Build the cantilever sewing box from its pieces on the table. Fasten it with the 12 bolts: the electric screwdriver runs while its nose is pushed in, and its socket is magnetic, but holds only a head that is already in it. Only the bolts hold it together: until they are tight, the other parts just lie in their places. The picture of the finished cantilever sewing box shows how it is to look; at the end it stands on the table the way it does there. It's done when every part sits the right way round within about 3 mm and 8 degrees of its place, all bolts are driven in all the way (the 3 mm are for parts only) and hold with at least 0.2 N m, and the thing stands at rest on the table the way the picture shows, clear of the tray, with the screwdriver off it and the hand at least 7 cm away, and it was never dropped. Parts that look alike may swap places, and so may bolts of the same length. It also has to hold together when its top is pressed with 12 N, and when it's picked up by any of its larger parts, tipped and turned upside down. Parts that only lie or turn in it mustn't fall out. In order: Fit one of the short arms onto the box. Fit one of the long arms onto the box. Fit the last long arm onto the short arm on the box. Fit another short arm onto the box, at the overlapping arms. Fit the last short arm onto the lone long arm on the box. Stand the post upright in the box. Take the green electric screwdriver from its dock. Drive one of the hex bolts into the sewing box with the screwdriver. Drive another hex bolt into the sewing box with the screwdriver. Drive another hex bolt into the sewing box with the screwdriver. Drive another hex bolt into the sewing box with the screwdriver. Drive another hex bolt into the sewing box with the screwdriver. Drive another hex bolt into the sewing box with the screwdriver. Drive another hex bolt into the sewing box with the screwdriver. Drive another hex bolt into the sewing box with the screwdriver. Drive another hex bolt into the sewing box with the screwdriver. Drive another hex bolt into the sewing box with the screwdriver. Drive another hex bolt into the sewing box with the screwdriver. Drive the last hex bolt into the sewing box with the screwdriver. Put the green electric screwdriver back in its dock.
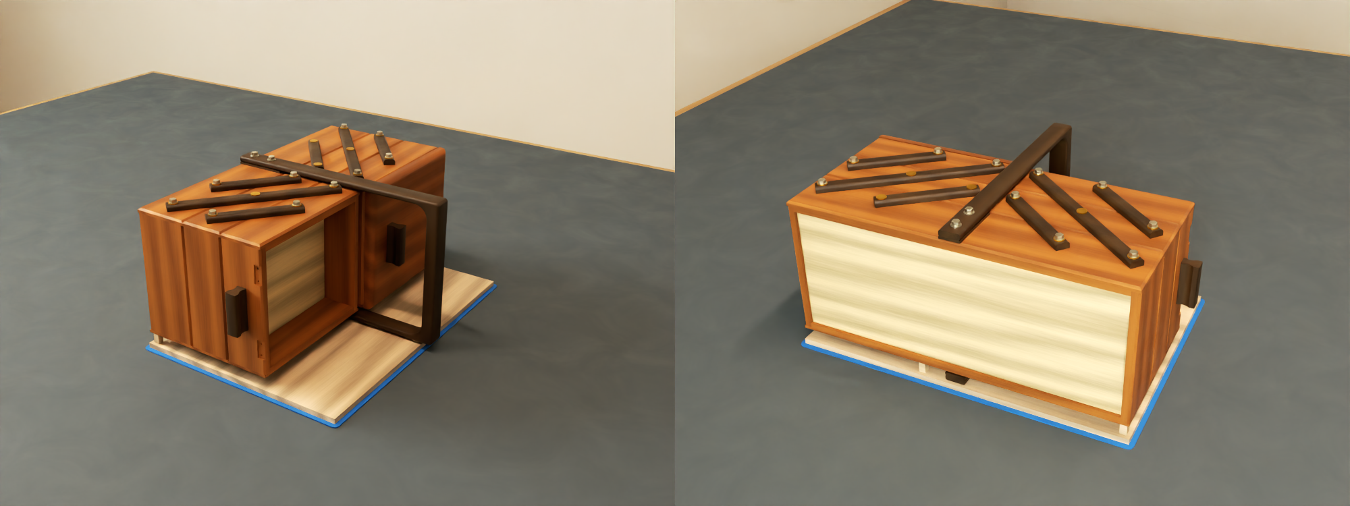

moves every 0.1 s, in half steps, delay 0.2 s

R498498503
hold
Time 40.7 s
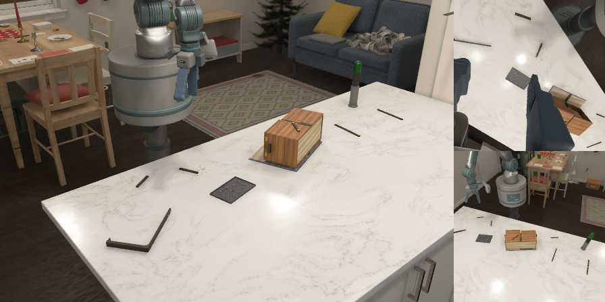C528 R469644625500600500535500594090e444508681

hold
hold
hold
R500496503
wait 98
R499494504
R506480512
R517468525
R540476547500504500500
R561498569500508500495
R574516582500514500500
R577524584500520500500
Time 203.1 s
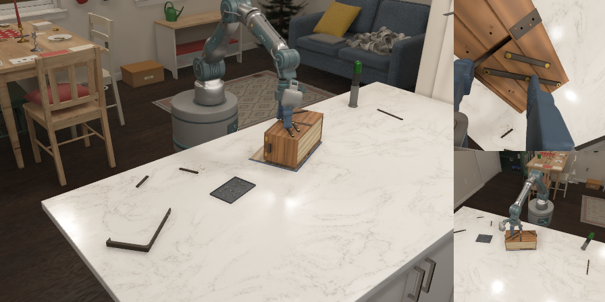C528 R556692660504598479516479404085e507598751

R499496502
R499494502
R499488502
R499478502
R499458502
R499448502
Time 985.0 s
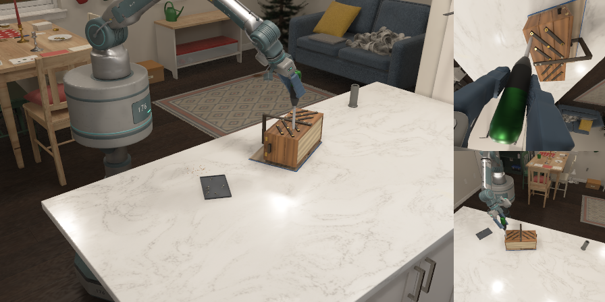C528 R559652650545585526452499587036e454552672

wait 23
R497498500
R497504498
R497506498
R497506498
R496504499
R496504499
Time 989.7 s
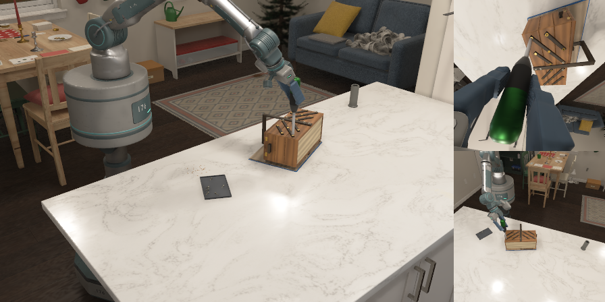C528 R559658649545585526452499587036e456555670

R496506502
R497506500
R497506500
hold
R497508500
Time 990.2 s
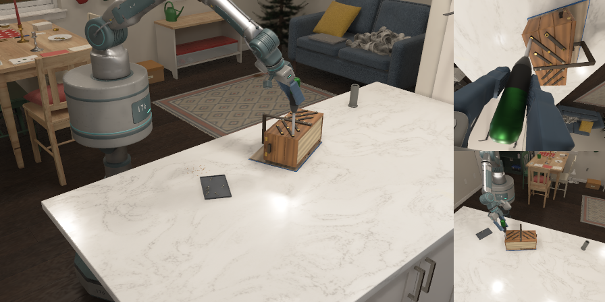C528 R559658650545585525452500587036e456555671

hold
R497506500
hold
R497506500
hold
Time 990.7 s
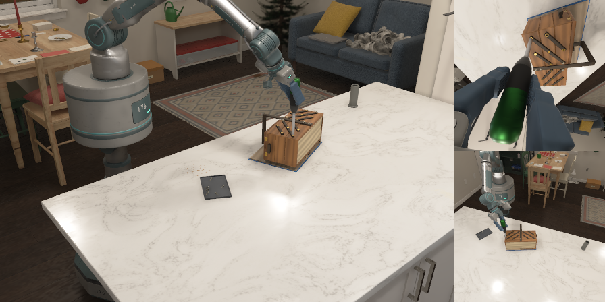C528 R559658650545585526452499587036e456555670

hold
R497506500
R497508500
hold
R497506500
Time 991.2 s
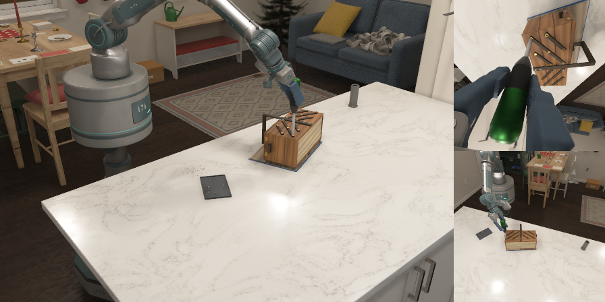C528 R559659650545585526452500587036e456556670

hold
hold
hold
R497506500
hold
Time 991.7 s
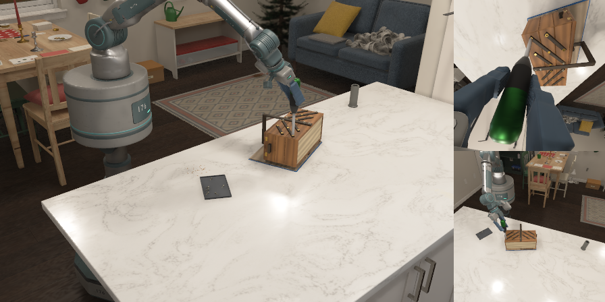C528 R559659650545585526451499587036e456556670

hold
R497506500
hold
hold
R497506500
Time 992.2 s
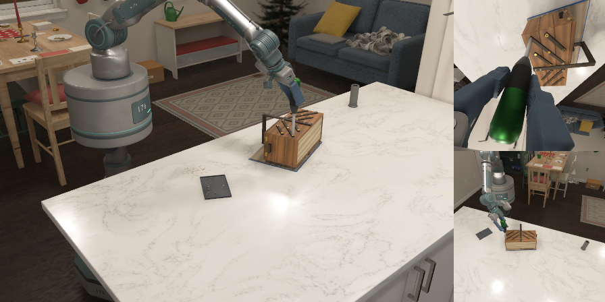C528 R559659650545585526451500587036e456556670

hold
hold
R497506500
hold
hold
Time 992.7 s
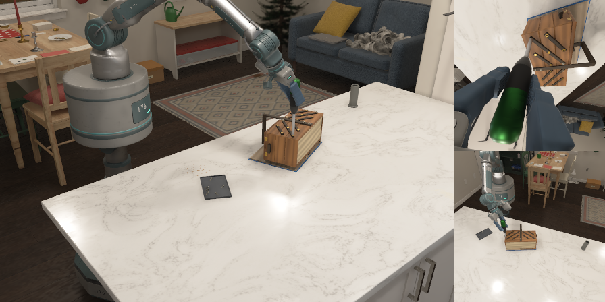C528 R559659650545585526452500587036e456556670

R497506500
R497508500
hold
hold
hold
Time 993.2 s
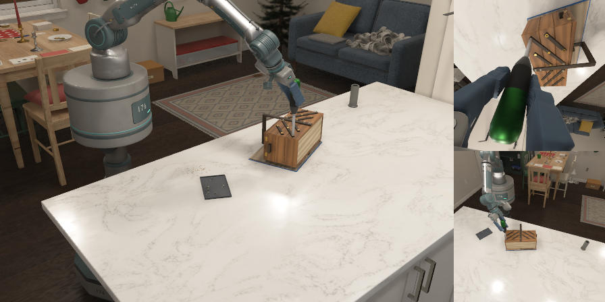C528 R559659650545585526452500587036e456556670

hold
hold
hold
hold
hold
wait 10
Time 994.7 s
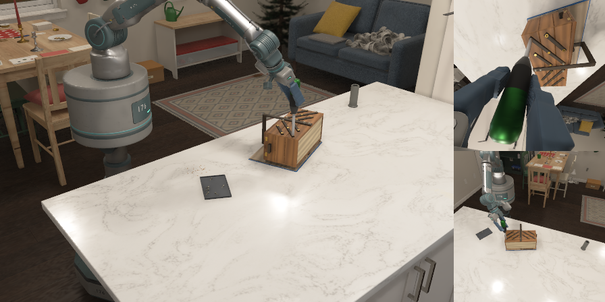C528 R559659650545585526451500587036e456556670

hold
hold
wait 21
R497504500
R497498500
R499492502
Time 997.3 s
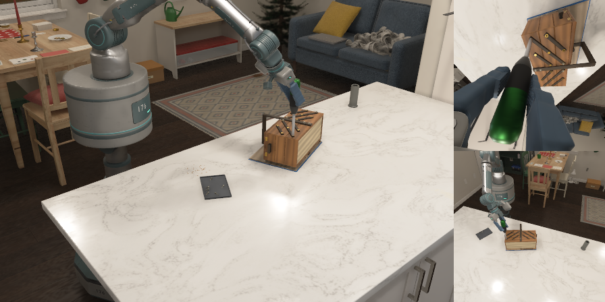C528 R559659650545585526452500587036e456556670

R499488502
R497482500
R491462498
R475448489
R441462476
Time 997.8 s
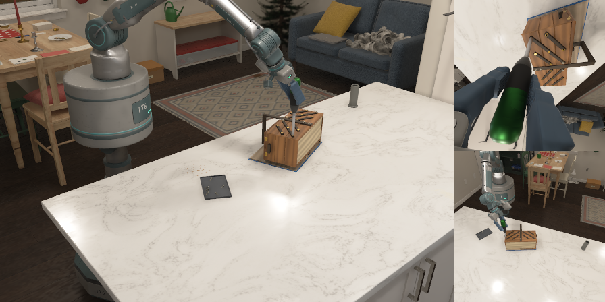C528 R559656649545586525452500588036e455554671

R414490462
R400512454
R398524453
R398534453
R400538454
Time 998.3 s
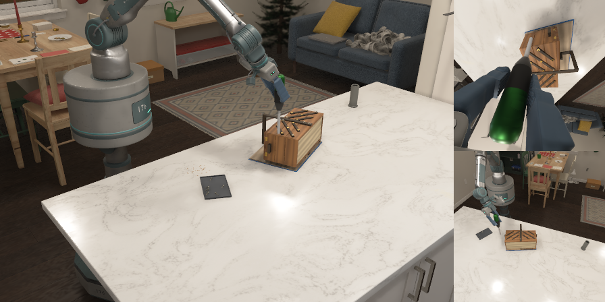C528 R539655640546585525452500588036e444544667

R398542457
R399542458
R399546458
R402550458
R404554459
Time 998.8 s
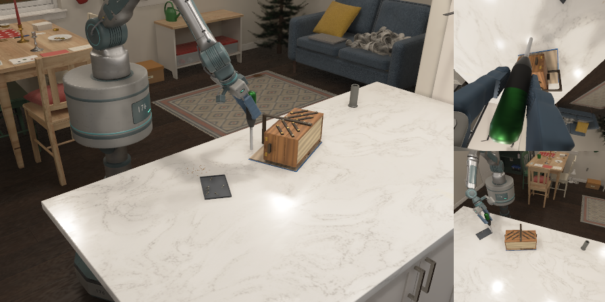C528 R514666628546585525452500587036e435543658

R410554464497500500500
R424556472
R443556480
R467554488
R485544497499500502500
